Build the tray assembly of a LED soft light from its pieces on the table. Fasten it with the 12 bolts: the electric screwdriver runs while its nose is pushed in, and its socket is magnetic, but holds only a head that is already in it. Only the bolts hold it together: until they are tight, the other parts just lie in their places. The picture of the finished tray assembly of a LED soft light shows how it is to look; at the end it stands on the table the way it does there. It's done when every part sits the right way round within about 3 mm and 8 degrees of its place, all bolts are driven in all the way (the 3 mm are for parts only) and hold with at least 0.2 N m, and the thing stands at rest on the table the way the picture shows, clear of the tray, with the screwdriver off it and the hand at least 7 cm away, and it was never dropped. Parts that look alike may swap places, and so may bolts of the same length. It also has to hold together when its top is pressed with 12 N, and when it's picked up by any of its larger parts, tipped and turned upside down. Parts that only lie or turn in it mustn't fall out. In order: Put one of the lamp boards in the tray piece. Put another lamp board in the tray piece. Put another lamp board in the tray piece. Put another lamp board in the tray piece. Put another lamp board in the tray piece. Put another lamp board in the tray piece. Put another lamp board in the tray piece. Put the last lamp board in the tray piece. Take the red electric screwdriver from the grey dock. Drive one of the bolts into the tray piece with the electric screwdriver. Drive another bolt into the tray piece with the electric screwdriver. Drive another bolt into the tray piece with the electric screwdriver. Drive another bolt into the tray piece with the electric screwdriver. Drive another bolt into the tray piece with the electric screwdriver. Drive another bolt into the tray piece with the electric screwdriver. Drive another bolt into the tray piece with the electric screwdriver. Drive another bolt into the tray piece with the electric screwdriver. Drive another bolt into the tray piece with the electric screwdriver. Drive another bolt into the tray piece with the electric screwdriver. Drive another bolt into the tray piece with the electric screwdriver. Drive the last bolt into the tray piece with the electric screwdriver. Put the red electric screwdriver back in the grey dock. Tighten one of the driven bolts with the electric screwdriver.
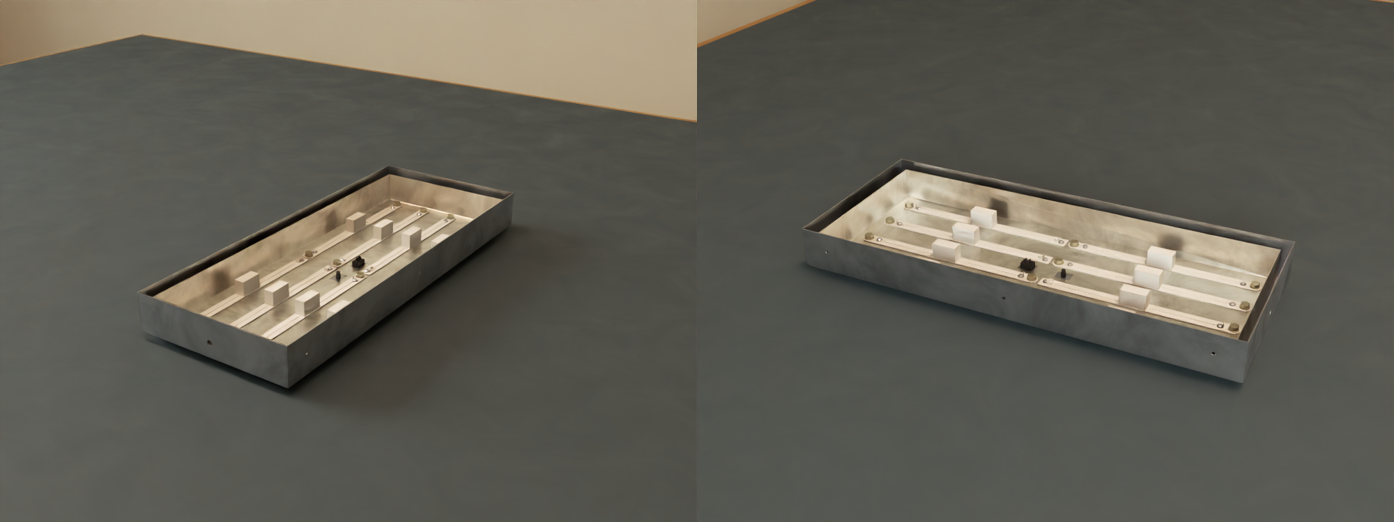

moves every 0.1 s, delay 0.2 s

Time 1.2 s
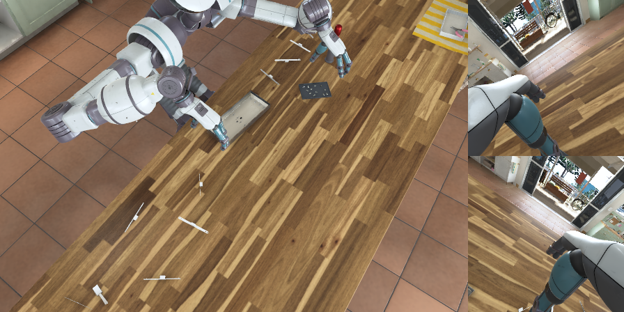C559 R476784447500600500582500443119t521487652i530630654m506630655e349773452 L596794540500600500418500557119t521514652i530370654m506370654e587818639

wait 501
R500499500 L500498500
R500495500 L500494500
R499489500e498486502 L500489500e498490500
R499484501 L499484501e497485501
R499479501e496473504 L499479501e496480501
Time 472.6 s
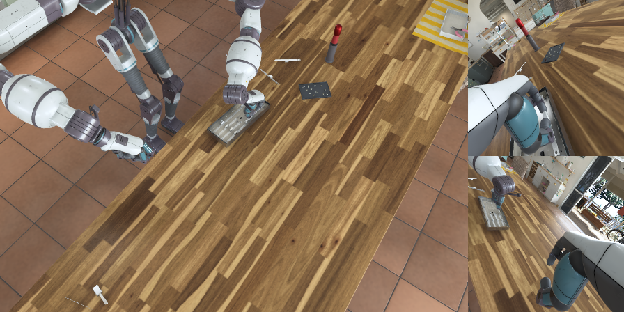C559 R410798428500600500600500492017t525532633i526585635m509555593e288720480 L522862530500600501435501424005t524461633i527427635m509444579e516773616

L500502500
hold
hold
hold
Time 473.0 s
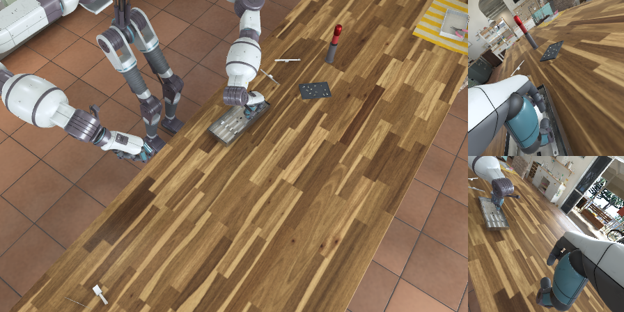C559 R411798428500600500600500492017t525532633i526585635m509555593e288719480 L522864530500600501435500424005t524461634i527427635m509444579e515775616

hold
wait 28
Lt501496498
hold
hold
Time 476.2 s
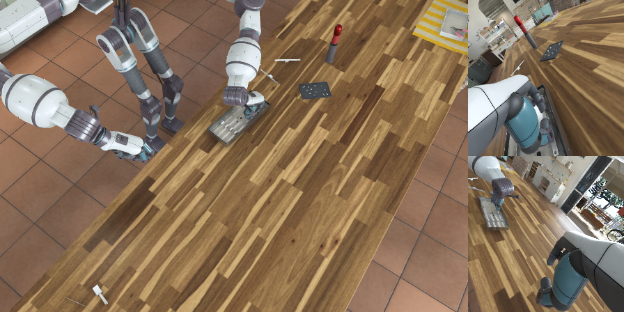C559 R411798428500600500600500492017t525532633i526585635m509555593e288720480 L522864530500600501435500424005t524461634i527427635m509444579e515775616

hold
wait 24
Lt501497499
hold
hold
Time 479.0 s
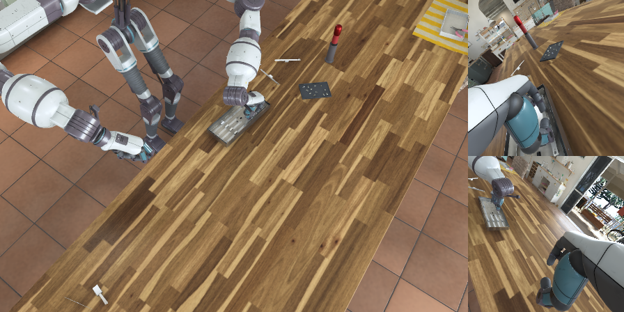C559 R411798428500600500600500492017t525532633i526585635m509555593e288720480 L522864530500600501435500424005t524461633i527427635m509444579e515775616

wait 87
Lt500497499
hold
hold
hold
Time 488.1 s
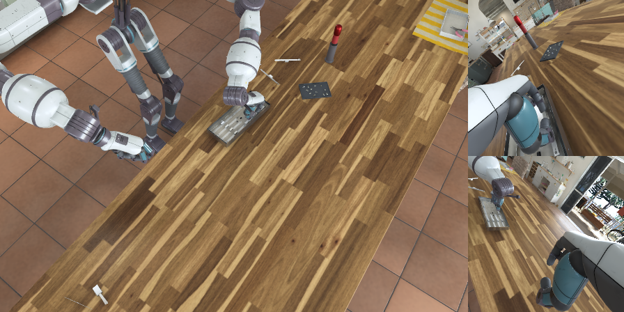C559 R411798428500600500600500492017t525532633i526585635m509555593e288720480 L522864530500600501435500424005t524461633i527427635m509444579e515775616

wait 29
L500501500
L501502500
L502503500
L502503500
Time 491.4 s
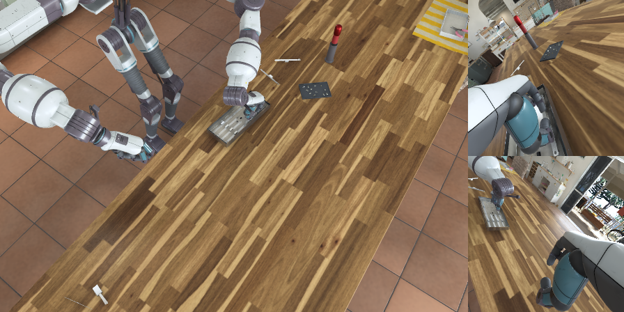C559 R411798428500600500600500492017t525532633i526585635m509555593e288720480 L522864530500600501435500424005t524461633i527427635m509444579e515775616

L501504500
L501504500
L500503500
L500503500
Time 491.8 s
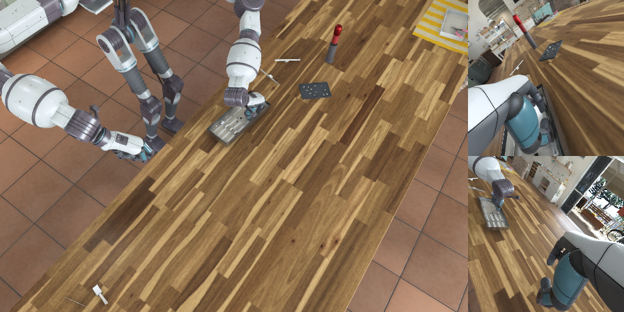C559 R411798428500600500600500492017t525532633i526585635m509555593e288720480 L523866530500600501435501424005t524461633i527427635m509444579e514776616

L500504500t501496499
L500503500
L500500500
hold
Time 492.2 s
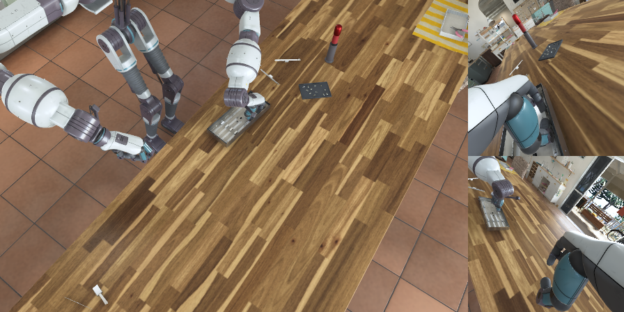C559 R410797428500600500600500492017t525532633i526585635m509555593e288719480 L523866530500600501435501424005t524461633i527427634m509444579e514776616

hold
hold
hold
hold
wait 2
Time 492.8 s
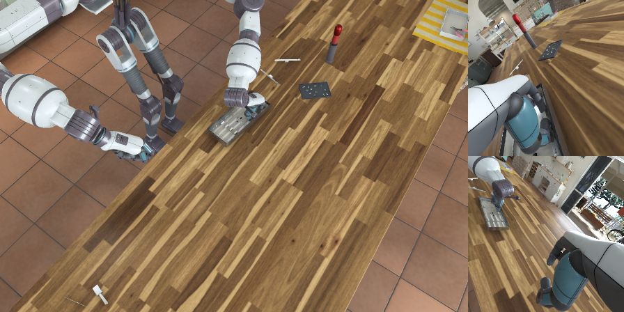C559 R411798428500600500600500492017t525532633i526585635m509555593e288720480 L523866530500600501435501424005t524461633i527427634m509444579e514776616

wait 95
Lt500498499i500502499
Lt499500500i500501500
Lt500501500i500499500
hold
Lt501501500i500498500
Lt501502500
Lt500506500i499494500m500500501
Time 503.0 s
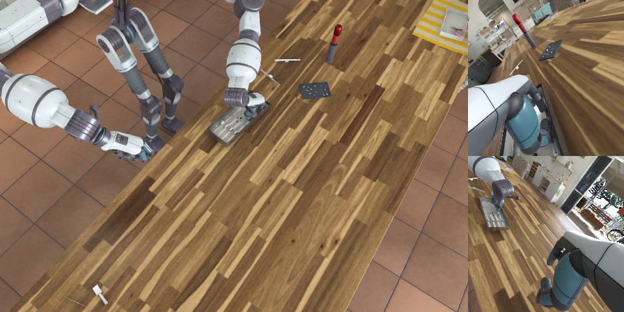C559 R411798428500600500600500492017t525532633i526585635m509555593e288720480 L523866530500600501435500424007t524462633i527426635m509444579e514776616

Lt500509500i499489500m500501506
Lt500509500i499490500m500500507
Lt500507500i499495500m500500507
Lm500500507
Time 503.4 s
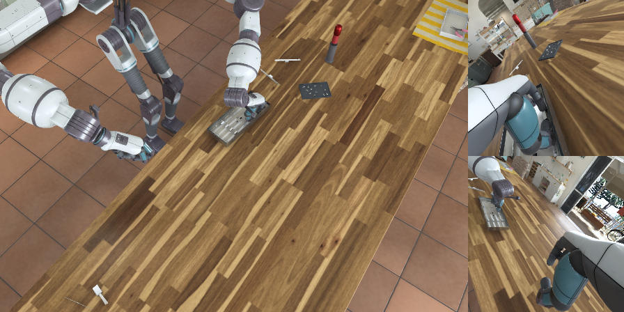C559 R411798428500600500600500492017t525532633i526585635m509555593e288720480 L523866530500600501435500424015t524467633i526420634m509444580e514776616

Lt500497500m500501508
Lt500498500i500501500m500501505
Lt500496499i500503499m500501499
Lt500496499i500504499m500501496
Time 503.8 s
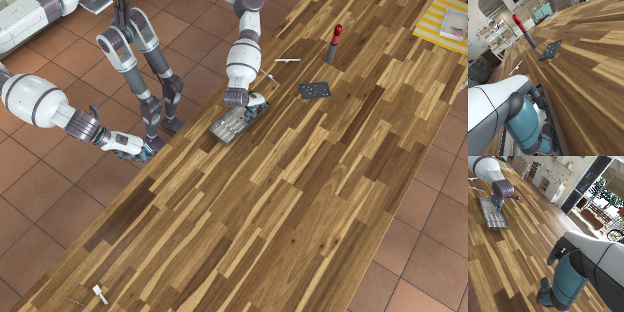C559 R411798428500600500600500492017t525532633i526585635m509555593e288720480 L523866530500600501435500424023t524473633i525415634m509445590e514776616

hold
L500497500t500497500i500502500m500500496
L499492500t500500501i500497502m500499504
L501482502
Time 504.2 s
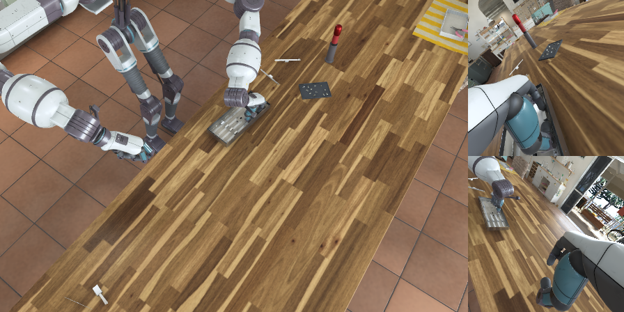C559 R411798428500600500600500492017t525532633i526585635m509555593e288720480 L523866530500600501435500424016t524468632i526419634m509446589e514776616

L503470505500501500500m500500505
L508467515500502500500e517482519
L514473530500503500500
L520484542500506501500
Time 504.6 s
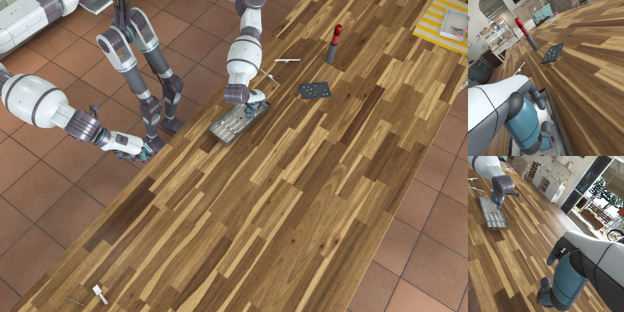C559 R411798428500600500600500492017t525532633i526585635m509555593e288720480 L524859531500600500435500424017t524468633i526416635m509445592e517774618

L523490545500509501500e523485550
L524493545500512500500
L523495546501514500500e518481553
L522497547501515501500
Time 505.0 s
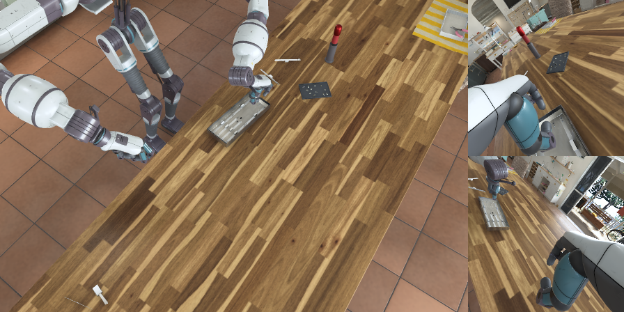C559 R411798428501600500600499492017t525532633i526585635m509555593e288719480 L531851546500600500428500430017t524468633i526416636m509446593e526767635

L522497546500515501500e512481556
L523498546500516500500
L524498545500516500500
L524499546500516500500e502481558
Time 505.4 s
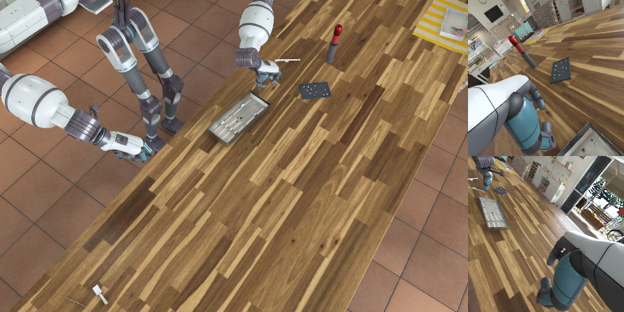C559 R410798428501600500600499492017t525532633i526585635m509555593e288719480 L540849565500600500415500447017t524468633i526416636m509446593e532760658

L524500546500515500500
L524500545499515500500
L522502545499516501500e492484557
L522502545500515501500
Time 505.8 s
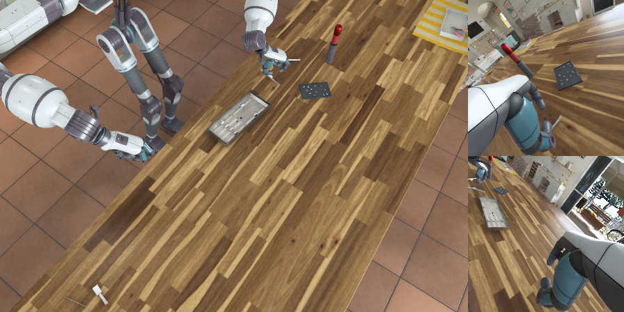C559 R411797428501600500600499492017t525532633i526585635m509555593e288719480 L550848584500600501405501468017t524468633i526416636m509446593e533752682

L523502545500513500500
L522504544499511500500e485487548
L521505542499508500500
L518506536499504500500
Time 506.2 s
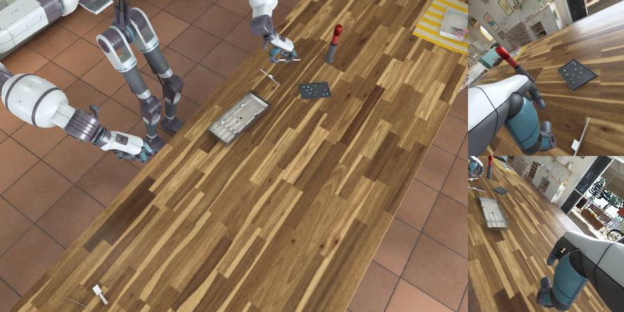C559 R411798428501600500600499492017t525532633i526585635m509555593e288720480 L559849603500600501401500489017t524468633i526416636m509446593e529746705

L514510529
L510510519500501500500
L506508510
L503505503
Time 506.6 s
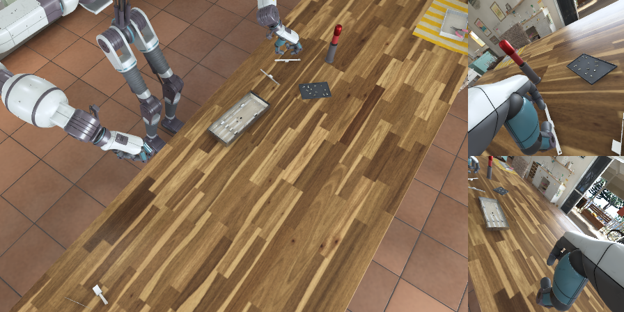C559 R410798428501600500600499492017t525532633i526585635m509555593e288719480 L566852618499600500400499497017t524468633i526416636m509446593e523743718

hold
hold
hold
hold
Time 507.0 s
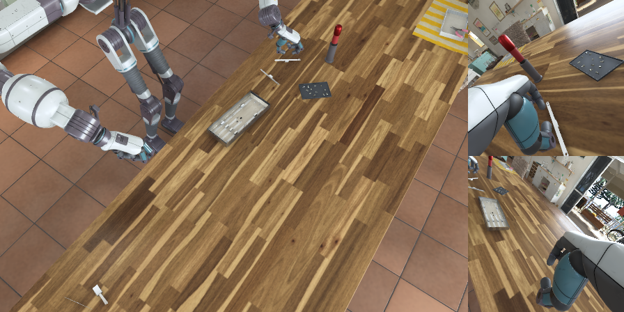C559 R411798428500600500600500492017t525532633i526585635m509555593e288720480 L568855621500600500400500498017t524468633i526416636m509446593e522744720

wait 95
L500503499
L499507496e503501493
L499512491
L500514487
L499516489
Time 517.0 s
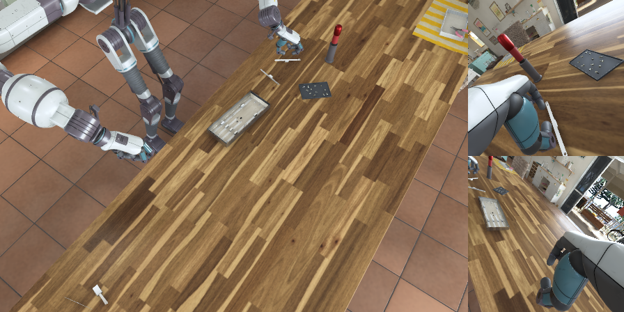C559 R411798428500600500600500492017t525532633i526585635m509555593e288719480 L568856621500600500400500498017t524468633i526416636m509446593e523744719

L500512491
L500510496499499499500
L500511499
L500511501
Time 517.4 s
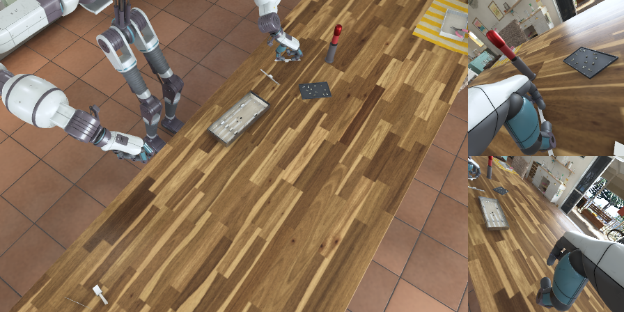C559 R411798428500600500600500492017t525532633i526585635m509555593e288719480 L568862616499600500400499498017t524468633i526416636m509446593e525747713

L500509501e502501497
L500507502
L500505502
L501502502
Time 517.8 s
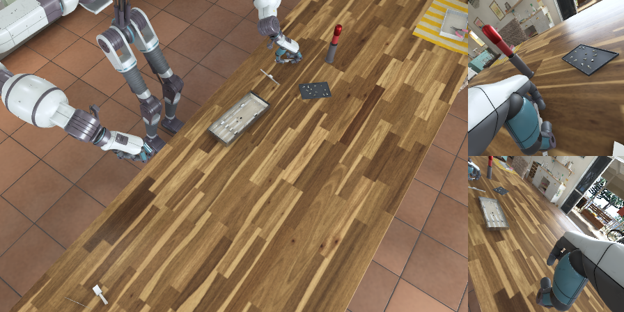C559 R411797428500600500600500492017t525532633i526585635m509555593e288719480 L568866616500600500400500497017t524468633i526416636m509446593e525749712

L500501503
L500500504
L501499503
L500498503
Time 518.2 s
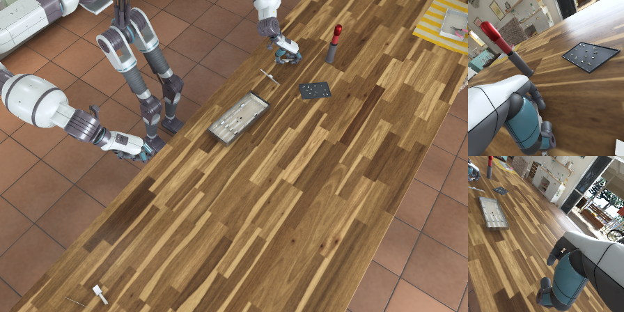C559 R411798428500600500600500492017t525532633i526585635m509555593e288720480 L568868617500600500400500497017t524468633i526416636m509446593e525750712

L500498503
L500498504
L499499503
L499498503
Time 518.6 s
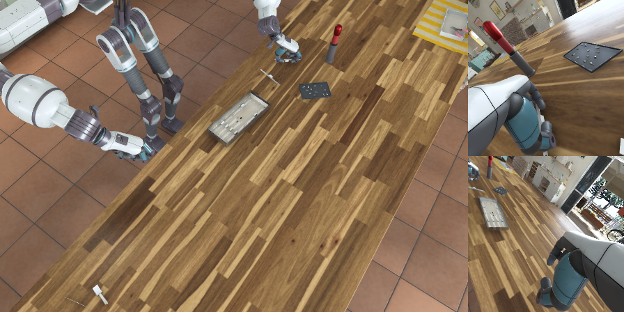C559 R411798428500600500600500492017t525532633i526585635m509555593e288720480 L568867618500600500400500497017t524468633i526416636m509446593e525749713

L500497503
L501495503
L500493502
L500491505496500500500
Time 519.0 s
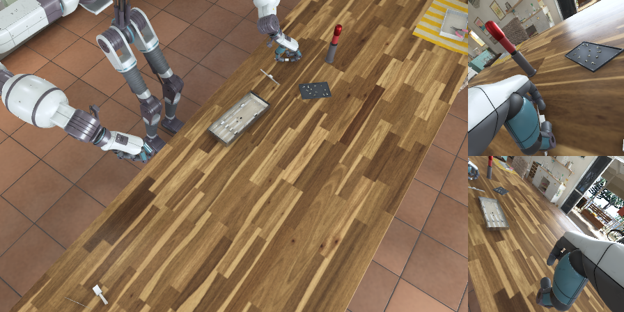C559 R411798428500600500600500492017t525532633i526585635m509555593e288720480 L568866620500600500400500497017t524468633i526416636m509446593e524749715

L500490510491500500500
L500491516484500500500
L500493518479500500500
L500494520477500499500
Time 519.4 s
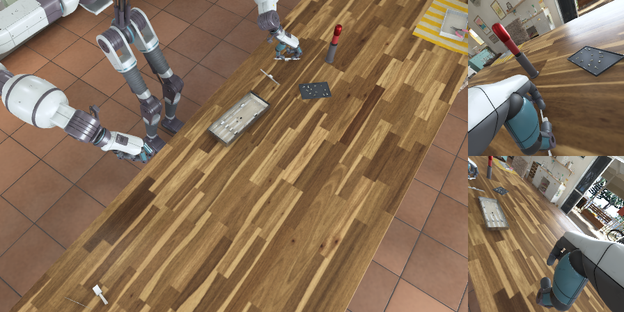C559 R411798428500600500600500492017t525532633i526585635m509555593e288720480 L568862621501600494400500497017t524468633i526416636m509446593e522747720

L499494520476500499500
L500495517479500500500
L500497513484501500500
L500498507490500500500
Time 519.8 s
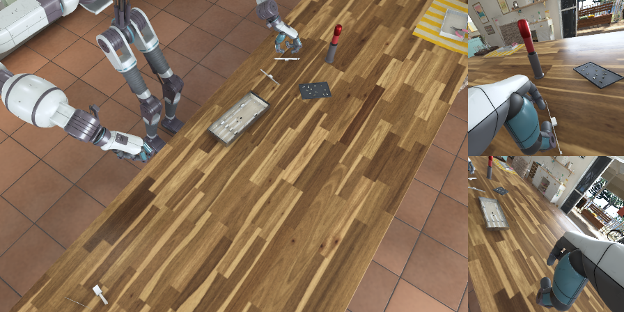C559 R411797428501600500600499492017t525532633i526585635m509555593e288720480 L568859628502593464400501497017t524468633i526416636m509446593e512745737

L500500503495500500500
hold
hold
hold
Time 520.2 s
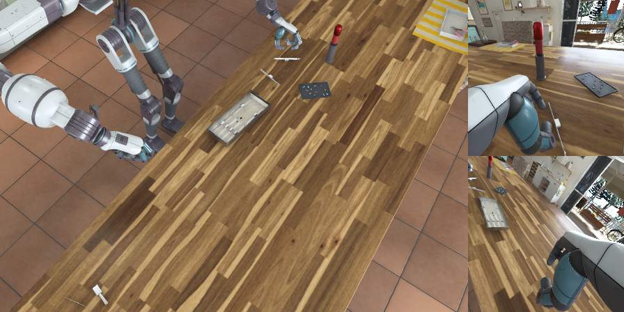C559 R411798428500600500600500492017t525532633i526585635m509555593e288720480 L568858631502587450400500497017t524468633i526416636m509446593e507744743

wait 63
L500500498
L500502495
L500505491500501500500
L499508487500502500500e508504488
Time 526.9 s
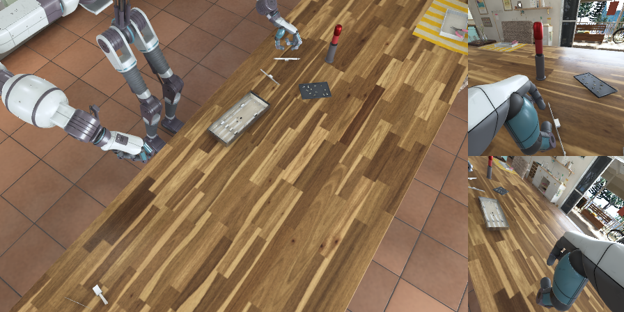C559 R411798428500600500600500492017t525532633i526585635m509555593e288720480 L568858630502586450400500497017t524468633i526416636m509446593e507744743

L500509485
L501509483500502500500
L498511486
L500506488
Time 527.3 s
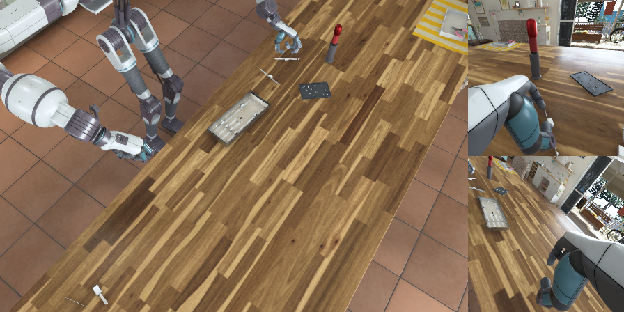C559 R411797428501600500600499492017t525532633i526585635m509555593e288719480 L568860625501586449400500499017t524468633i526416636m509446593e510746738

L501505494
L500507499
L500508503500501500500
L500507504
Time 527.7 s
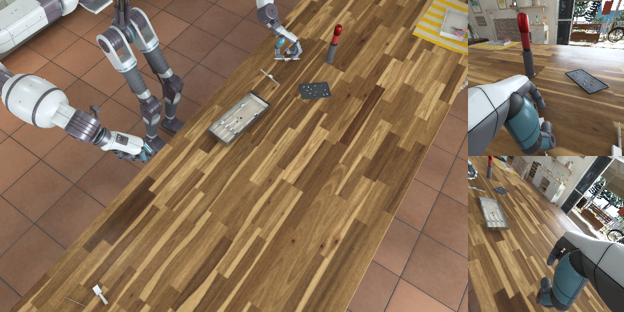C559 R411798428500600500600500492017t525532633i526585635m509555593e288719480 L568864620500586450400500500017t524468633i526416636m509446593e512749734

L500505504
L500503504
L501502504
L500502503
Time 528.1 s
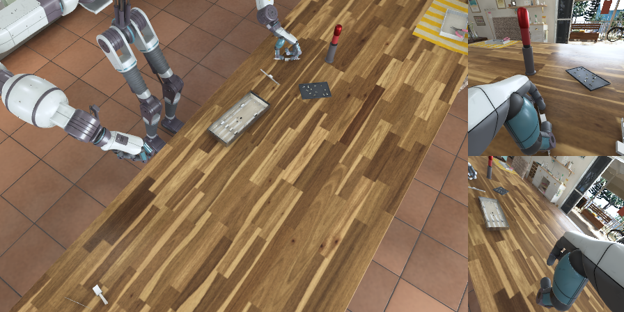C559 R411798428500600500600500492017t525532633i526585635m509555593e288719480 L568867622499586450400500501017t524468633i526416636m509446593e512750734

L500502503
L500502503
L500502503
L499501502
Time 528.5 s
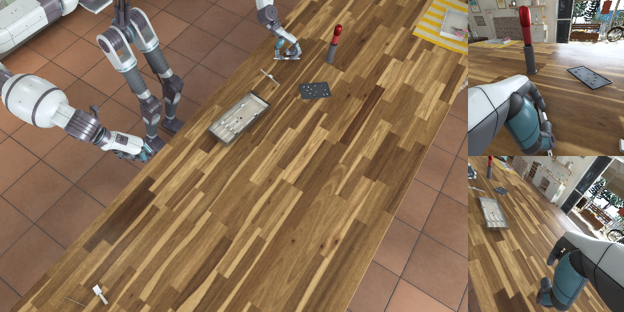C559 R411798428500600500600500492017t525532633i526585635m509555593e288719480 L568868623499586450400500501017t524468633i526416636m509446593e511750735

L499499501
L499497500i499500500
L500494499
L500492498
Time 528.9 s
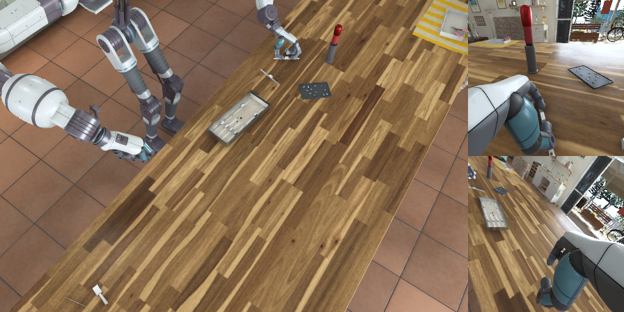C559 R411798428500600500600500492017t525532633i526585635m509555593e288719480 L568868624499587450400500501017t524468633i526416636m509446593e511750735

L501489498503500500500
L501487499508500500500
L502485499514500499500
L501485500521500499500e514486485
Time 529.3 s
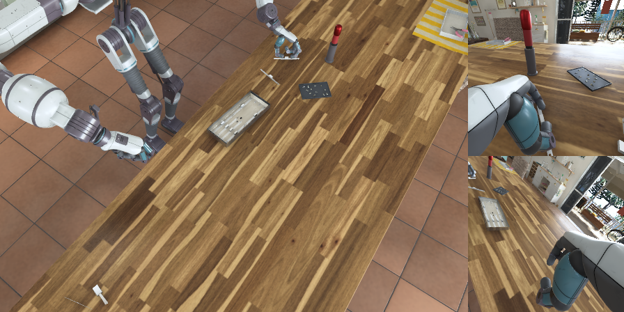C559 R411798428500600500600500492017t525532633i526585635m509555593e288719480 L568865624499587451400500501017t524468633i525416636m509446593e511749736

L500486500525500500500
L500487499525500500500
L500490500522500500500
L500493501517500500500
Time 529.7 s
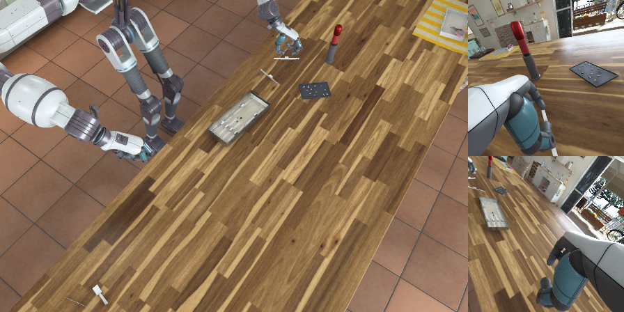C559 R410798428500600500600500492017t525532633i526585635m509555593e288719480 L568859625500597475400501501017t524468633i525416636m509446593e516743731

L500495501511500501500
hold
L501499500502500500500
hold
